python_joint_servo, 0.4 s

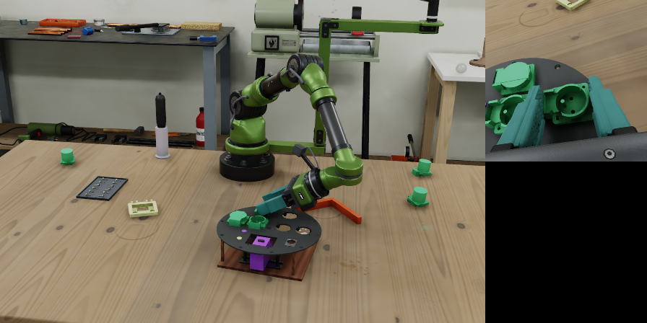R joints -41 55 -12 75 -71 114 -77, 410 104 847, -12 -86 -50, -99 15 -1, 48. Camera 1726 242 1466, -92 -14 -36, -15 99 1
arm.servo_j([-0.711, 0.962, -0.209, 1.315, -1.231, 1.992, -1.344])
arm.gripper.move(0.048)

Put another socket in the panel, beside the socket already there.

arm.servo_j([-0.709, 0.965, -0.206, 1.315, -1.228, 1.986, -1.339])
arm.gripper.move(0.063)
